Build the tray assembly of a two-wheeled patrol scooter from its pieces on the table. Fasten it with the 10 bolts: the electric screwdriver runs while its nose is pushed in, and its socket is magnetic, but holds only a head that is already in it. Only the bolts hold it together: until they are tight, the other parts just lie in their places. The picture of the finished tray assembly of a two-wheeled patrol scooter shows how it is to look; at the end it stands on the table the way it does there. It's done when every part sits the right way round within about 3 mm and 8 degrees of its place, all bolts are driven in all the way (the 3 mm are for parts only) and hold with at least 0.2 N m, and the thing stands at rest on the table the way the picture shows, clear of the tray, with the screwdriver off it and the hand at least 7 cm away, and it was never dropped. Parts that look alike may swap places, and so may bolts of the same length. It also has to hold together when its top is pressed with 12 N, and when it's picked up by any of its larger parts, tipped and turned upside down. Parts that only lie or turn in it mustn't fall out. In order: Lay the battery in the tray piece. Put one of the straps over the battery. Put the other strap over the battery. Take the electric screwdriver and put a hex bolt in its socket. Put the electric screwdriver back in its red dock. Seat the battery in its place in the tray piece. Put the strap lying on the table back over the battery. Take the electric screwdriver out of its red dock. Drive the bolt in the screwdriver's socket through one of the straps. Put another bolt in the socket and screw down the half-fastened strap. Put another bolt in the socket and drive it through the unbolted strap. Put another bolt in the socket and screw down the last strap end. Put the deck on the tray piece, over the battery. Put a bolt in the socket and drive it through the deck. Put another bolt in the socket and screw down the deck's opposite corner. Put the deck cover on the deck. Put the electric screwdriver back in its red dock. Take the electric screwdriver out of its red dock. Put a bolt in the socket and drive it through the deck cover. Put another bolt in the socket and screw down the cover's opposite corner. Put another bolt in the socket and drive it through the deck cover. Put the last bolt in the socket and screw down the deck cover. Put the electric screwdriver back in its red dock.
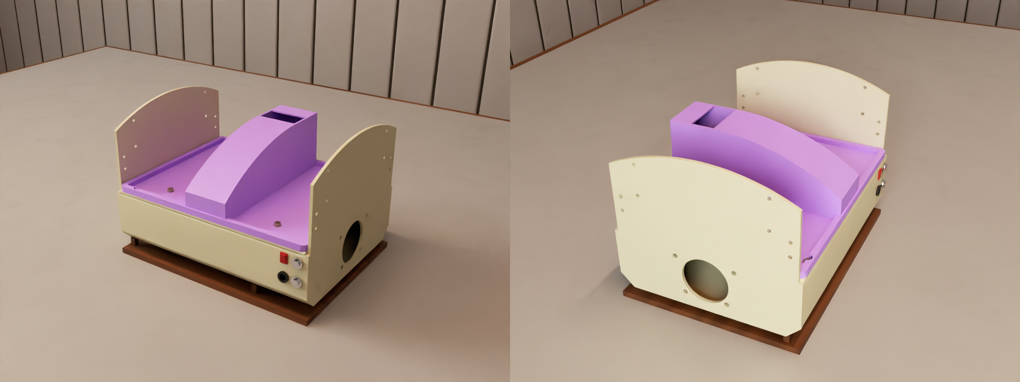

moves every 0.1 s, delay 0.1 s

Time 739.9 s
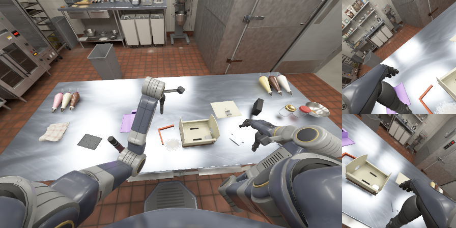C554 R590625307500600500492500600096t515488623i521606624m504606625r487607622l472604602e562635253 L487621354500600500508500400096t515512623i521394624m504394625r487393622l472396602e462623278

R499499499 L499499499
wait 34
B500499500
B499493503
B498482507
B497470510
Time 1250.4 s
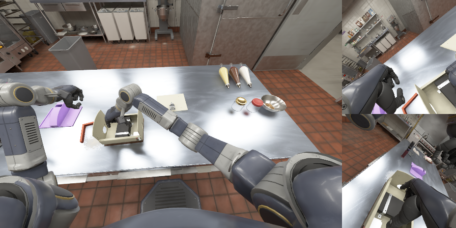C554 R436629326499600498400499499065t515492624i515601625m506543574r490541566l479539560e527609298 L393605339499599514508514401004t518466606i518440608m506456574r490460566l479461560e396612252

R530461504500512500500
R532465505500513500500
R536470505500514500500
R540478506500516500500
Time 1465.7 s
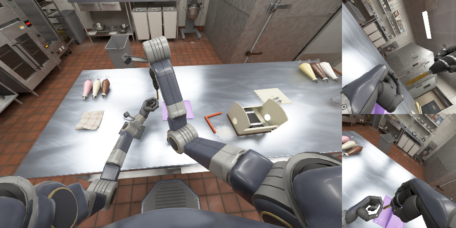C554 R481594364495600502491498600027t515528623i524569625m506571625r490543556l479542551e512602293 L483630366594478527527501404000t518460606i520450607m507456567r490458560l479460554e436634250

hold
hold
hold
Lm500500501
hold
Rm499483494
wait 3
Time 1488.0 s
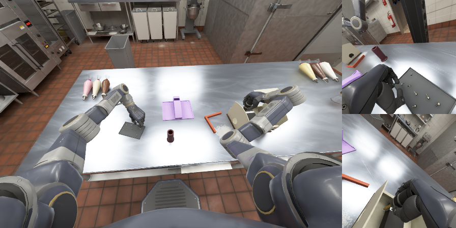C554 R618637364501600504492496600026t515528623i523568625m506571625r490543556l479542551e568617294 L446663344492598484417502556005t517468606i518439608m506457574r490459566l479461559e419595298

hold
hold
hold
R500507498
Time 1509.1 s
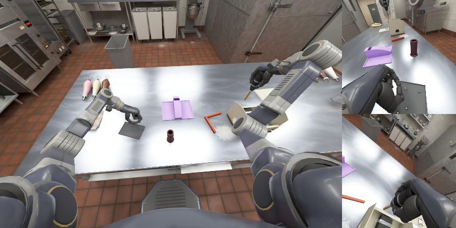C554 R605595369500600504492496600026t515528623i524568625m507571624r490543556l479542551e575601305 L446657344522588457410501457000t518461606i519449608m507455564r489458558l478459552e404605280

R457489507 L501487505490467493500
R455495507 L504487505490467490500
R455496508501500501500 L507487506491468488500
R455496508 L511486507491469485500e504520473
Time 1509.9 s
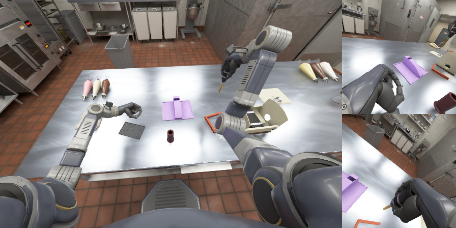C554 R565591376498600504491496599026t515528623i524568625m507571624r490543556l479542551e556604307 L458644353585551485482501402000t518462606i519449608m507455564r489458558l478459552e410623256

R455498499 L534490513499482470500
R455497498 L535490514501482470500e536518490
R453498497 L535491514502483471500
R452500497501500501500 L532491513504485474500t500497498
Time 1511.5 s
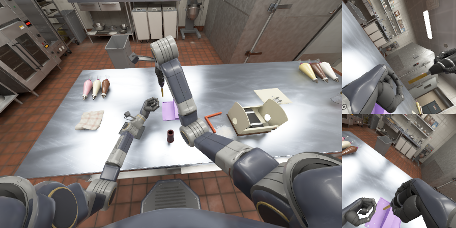C554 R484594366495600507492492599026t515528623i524568625m507571624r490543556l479542551e522605299 L484631366594478527528500404000t518461606i519449608m507455564r489458558l478459552e436634250

R497500493
R501499498
hold
hold
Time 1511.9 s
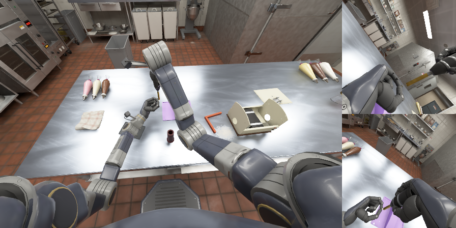C554 R482595363495600507492493599026t515528623i524568625m507571624r490543556l479542551e522605298 L483631366594479527528500404000t518461606i519449608m507455564r489458558l478459552e436634251

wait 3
Ri498488497
Rt503530489
hold
hold
Rm499482493
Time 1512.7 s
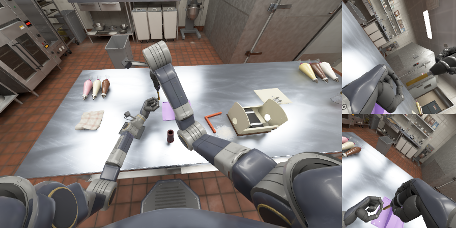C554 R482595363495600507491493599026t516528624i524568625m507571625r490543556l479542551e522605298 L484631366594479527528500404000t518461606i519449608m507455564r489458558l478459552e436634251

hold
hold
hold
hold
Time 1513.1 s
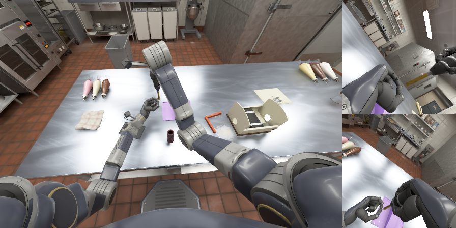C554 R482595363495600507491493599026t516528624i523568625m506571625r490543556l479542551e522605298 L484631366594479527528500404000t518461606i519449608m507455564r489458558l478459552e436634251

hold
Li501504498
hold
hold
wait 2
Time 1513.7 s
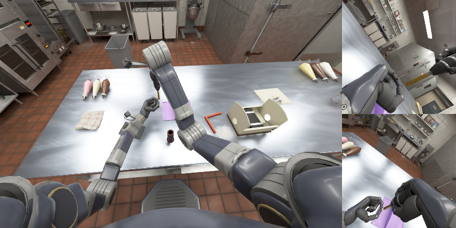C554 R482595363495600507491493599026t516528624i523568625m506571625r490543556l479542551e522605298 L484631366594479527528500404000t518461606i520449608m507455564r489458558l478459552e436634251

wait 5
Rt502529488
L501499499501500500500
L503498499503501499500
L503497499504501499500
L502495499
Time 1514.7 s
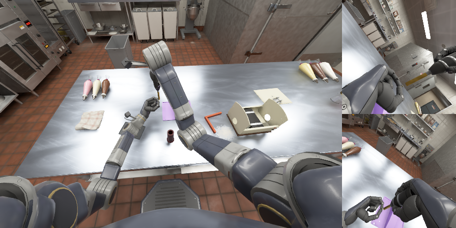C554 R482595363495600507491493599026t516528624i523568625m506571625r490543556l479542551e522605298 L484630366594477525527503404000t518461606i520449608m507455564r489458558l478459552e436634252

L501495499
L501496498
L500495498
L500495499
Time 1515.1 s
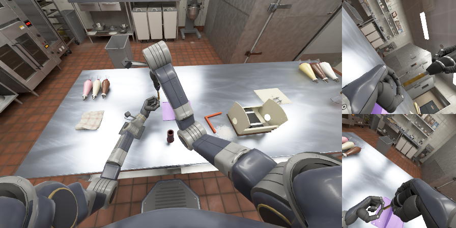C554 R482595363495600507491493599026t516528624i523568625m506571625r490543556l479542551e522605298 L484628366594477525527504404000t518461606i520449608m507455564r489458558l478459552e436634251

L501495499
L502495499
L502496499
L502496498
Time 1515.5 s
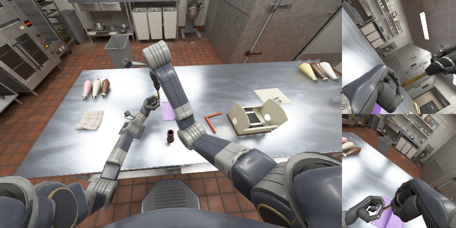C554 R482594363495600507491493599026t516528624i523568625m506571624r490543556l479542551e521605298 L485627366594477525527503404000t518461606i520449608m507455564r489458558l478459552e436634251

L501496498
L501497499
Rt501529488 L501498499
L500501499
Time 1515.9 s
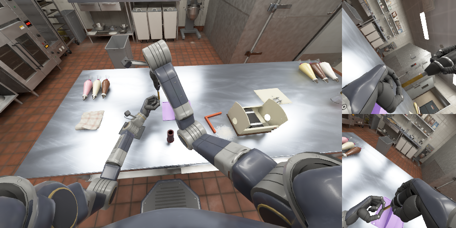C554 R482594363495600507491493599026t515528624i523568625m506571624r490543556l479542551e521605298 L485627366594477525527504404000t517461606i520449608m507455564r489458558l478459552e436634251

L500504499
L500506499
L501506499
L501504499
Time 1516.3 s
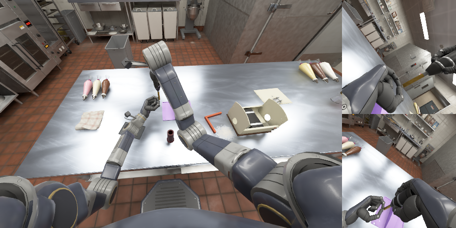C554 R482595363495600507491493599026t515529623i523568625m506571625r490543556l479542551e522605298 L485629366594476525527504404000t518461606i520449608m507455564r489458558l478459552e436634252

hold
Rt502529488
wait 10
Lt501496498
hold
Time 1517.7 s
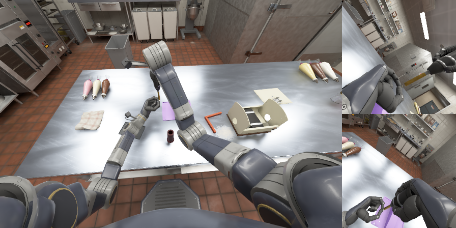C554 R482595363495600507491493599026t515529623i523568625m506571625r490543556l479542551e522605298 L485630366594477525527504404000t518461606i520449608m507455564r489458558l478459552e436634252

L500497498
L499496498
L500496498
L501496498
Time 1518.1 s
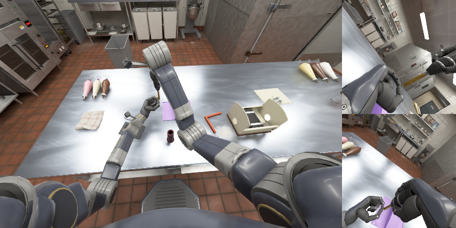C554 R482595363495600507491493599026t515529623i523568625m506571625r490543556l479542551e522605298 L484628366594477525527504404000t518461606i520449608m507455564r489458558l478459552e436634251

L501496498
L501495499
L501495499
L501494499
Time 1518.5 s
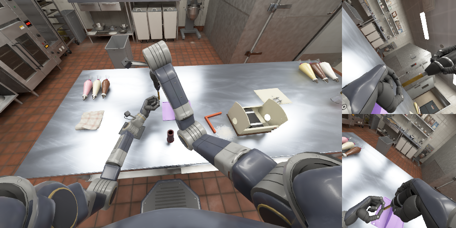C554 R482594363495600507491492599026t515529623i523568625m506571625r490543556l479542551e522605298 L484627366594477525527503404000t518461606i520449608m507455564r489458558l478459552e436634251

L501495499
L501496499
Rt503529488 L501496499
L501497499
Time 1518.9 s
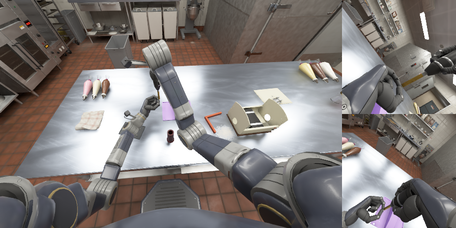C554 R482594363495600507491492599026t515528623i523568625m506571625r490543556l479542551e521605298 L485626366594476525527503404000t518461606i520449608m507455564r489458558l478459552e436634251

L501501499
L501505499
L501506499
L501506499500500500500
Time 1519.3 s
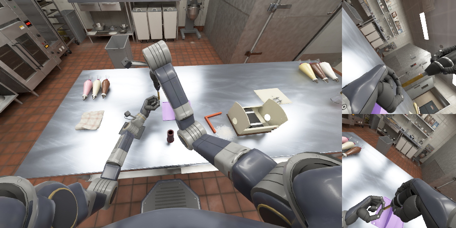C554 R482595363495600507491493599026t515528623i523568625m506571625r490543556l479542551e522605298 L485628366594476525527504404000t518461606i520449608m507455564r489458558l478459552e436634251

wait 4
Rt502529488
hold
hold
hold
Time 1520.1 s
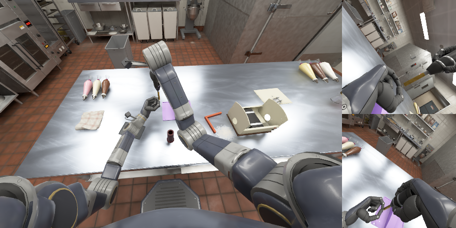C554 R482595363495600507491493599026t515528623i523568625m506571625r490543556l479542551e522605298 L485629366594476525527504404000t518461606i520449608m507455564r489458558l478459552e437634251

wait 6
Lt501496498
L500499499
L499499499
L499498499
L500497499
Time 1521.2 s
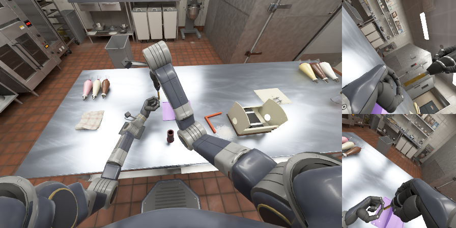C554 R482595363495600507491493599026t515528623i523568625m506571625r490543556l479542551e522605298 L484629366594476525527504404000t518461606i520449608m507455564r489458558l478459552e436634251

hold
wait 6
Lt502493497i501507495m500500501
Lt502488494i502511492
Rm500483494 Lt502486492i502513490m500500499l500500499
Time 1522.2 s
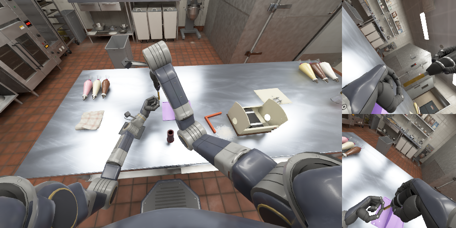C554 R482595363495600507491493599026t515528623i523568625m506571625r490543556l479542551e522605298 L484629366594476525527504404000t518461606i520449608m507455565r489458558l478459552e436634251

Lr500499499
Li503513490
Lm500500499r500499499l500499499
hold
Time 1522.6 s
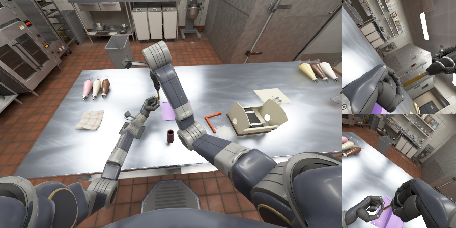C554 R482595363495600507491493599026t515529623i524568625m507571625r490543556l479542551e522605298 L484629366594476525527504404000t518461606i519449608m507455564r490457557l478459551e436634251

hold
Lr500500499
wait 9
Rm499482493
hold
hold
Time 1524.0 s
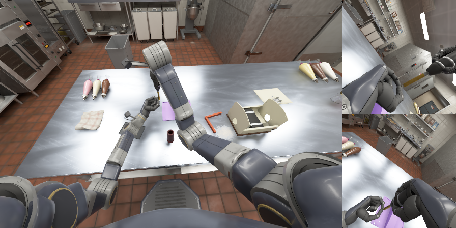C554 R482595363495600507491493599026t515529623i523568625m506571625r490543556l479542551e522605298 L484629366594476525527504404000t518461606i519449608m507455563r490457556l478458551e436634251

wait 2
L500497499
L500496499
L500496499
L501495499
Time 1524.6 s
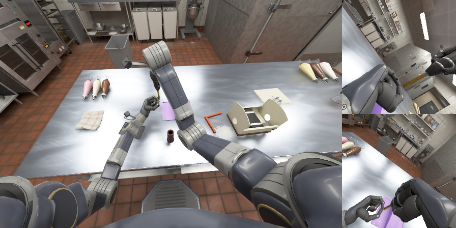C554 R482595363495600507491493599026t515529623i523568625m506571625r490543556l479542551e522605298 L484628366594476525527504404000t518461606i519449608m507455563r490457556l478458551e436634251

L501494498
L501493498
L501493498
L501492498
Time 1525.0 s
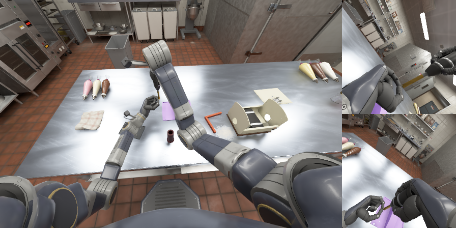C554 R482594363495600507491492599026t515529623i523568625m506571625r490543556l479542551e521605298 L484626366594476526527503404000t518460606i519449608m507455563r490457556l478458551e436634251

L501492498
L501491498e496499500
L501492498
L501494499
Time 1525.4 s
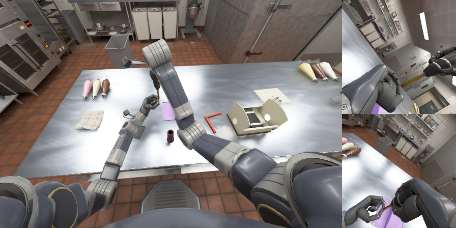C554 R482593363495600507491492599026t515529623i523568625m506571625r490543556l479542551e521605298 L484624366594476526527503404000t517460606i519449608m507455563r490457556l478458551e435634250

L501495499
hold
L500497499
L500500499t503486491
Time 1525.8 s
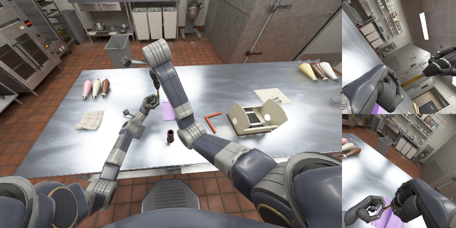C554 R482593363495600508491492599026t515529623i523568625m506571625r490543556l479542551e521605298 L484624366594476525527503404000t517461606i519449608m507455563r490457556l478458551e435634251

L501502499
L501503499
L501502499
hold
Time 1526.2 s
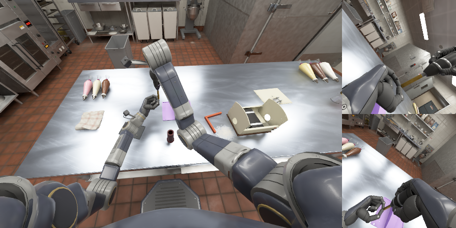C554 R482594363495600507491492599026t515529623i523568625m506571625r490543556l479542551e521605298 L484625366594476525527504404000t517461607i519449608m507455563r490457556l478458551e436634251

hold
hold
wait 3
L501500499t503489493i502510493
L501502499t503491495i502508495
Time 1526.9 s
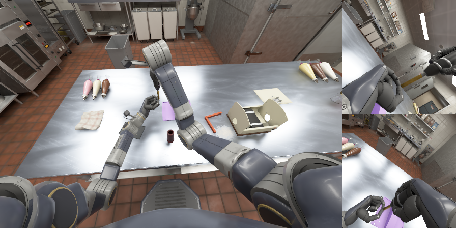C554 R482594363495600507491492599026t515529623i523568625m506571625r490543556l479542551e521605298 L484626366594476525527504404000t518461607i519449608m507455563r490457556l478458551e436634251

L500502499t502493496i501507496
Lt502494496i501506496
Lt502495497i501505497
Li501504497
L501500499t502496498i501503498m500500501r500500501l501501501
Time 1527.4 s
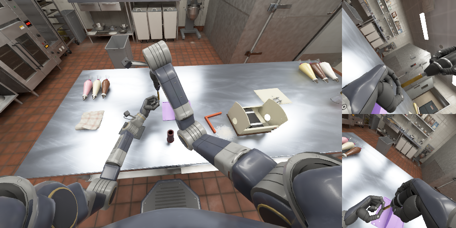C554 R482595363495600507491493599026t515529623i523568625m506571625r490543556l479542551e522605298 L484627366594476525527504404000t518461607i519449608m507455563r490457556l478458551e436634251

L501502499
L500505500m500500502r500501502l501501502
L500506499m500500502r500501502
Ri498487496 L500507499t500497498l500500502
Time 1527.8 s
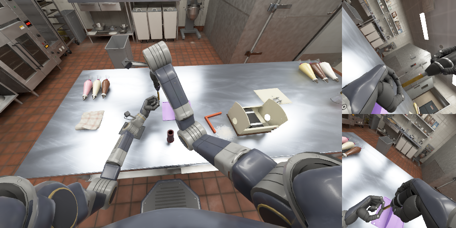C554 R482595363495600507491493599026t515529623i523568625m506571625r490543556l479542551e522606298 L484628366594476525527504404000t519461607i520449608m507455565r490458558l478459552e436634251

L501508499m500500502r500500501
L501505499t499498499r500500501
L501502499i500501499m500501501l501501501
L501499499m500501501
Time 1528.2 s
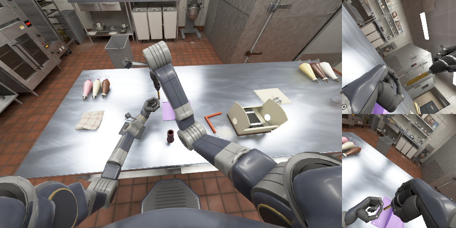C554 R482595363495600507492493599026t515528623i523568625m506571625r490543556l479542551e522605298 L484631366594476525527504404000t519460606i520450607m507456567r490458559l479460554e436634252

Lt499498499r500500501
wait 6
L500499498
L499499498
hold
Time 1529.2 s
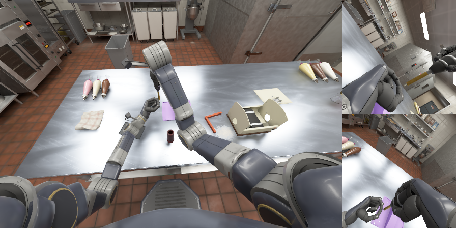C554 R482595363495600507491493599026t515528623i523568625m506571625r490543556l479542551e522605298 L484631366594476525527504404000t518460606i520450607m507457568r490458560l479460554e436634252

hold
hold
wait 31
Rt501529488
hold
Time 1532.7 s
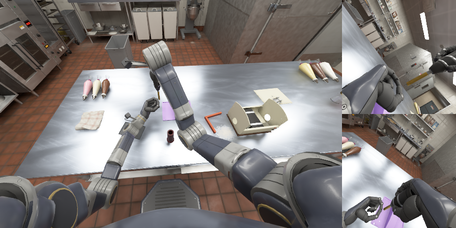C554 R482595363495600507491493599026t515528623i523568625m506571625r490543556l479542551e522605298 L484631366594476525527504404000t518460606i520450607m507457568r490458560l479460554e436634252

hold
hold
Rt502529489
hold
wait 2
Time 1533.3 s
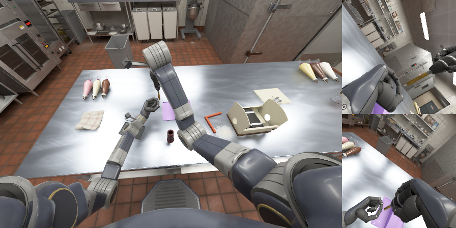C554 R482595363495600507491493599026t514528623i523568625m506571625r490543556l479542551e522605298 L484631366594476525527504404000t518460606i520450607m507457568r490458560l479460554e436634252

hold
hold
hold
hold
Rt503530488
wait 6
R506498500 L499500498499501503500
R516498503 L494503496497504511500
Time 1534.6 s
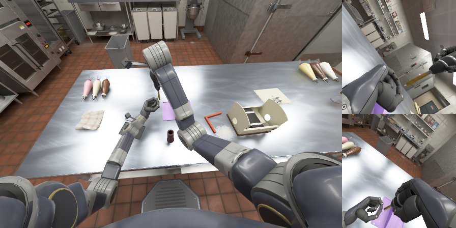C554 R482595363495600507491493599026t514528623i523568625m506571625r490543556l479542551e522606298 L484631366594477525527503404000t518460606i520450607m507457568r490458560l479460554e436634251

R528497506500501500500 L489505494496508520500
R538497509500502500500 L484506492495512527500
R543497512500502500500 L482508490495514532500e461486512
R545498514500502500500t504530488 L481510489496514535500
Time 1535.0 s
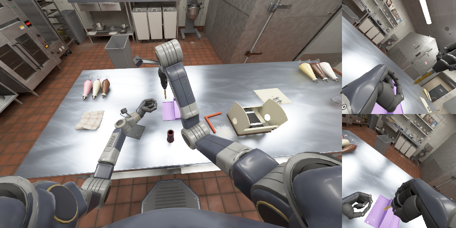C554 R496594367496600507493493600026t514528623i523568625m506571625r490543556l479542551e528607300 L478635363599510512512503401000t518460606i520450607m507457568r490458560l479460554e424630253

R546497514500502500500 L481510489498515535500
R547496512500502499500 L483510489501517533500
R550496509500502499500 L485510489504521530500e469472526
R552497505 L486510490505525527500
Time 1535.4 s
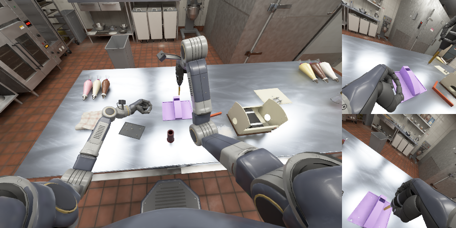C554 R516594373497600507496493600026t515528623i523568625m506571625r490543556l479542551e537607303 L470642357581558490486502401000t518460606i520450607m507457568r490458560l479460554e409620261

R552498503500502500500 L486510491507528523500
R550498501 L489509492508531518500
R549497500500502499500 L490508492508533513500
R549497501500502499500 L491508492508535510500
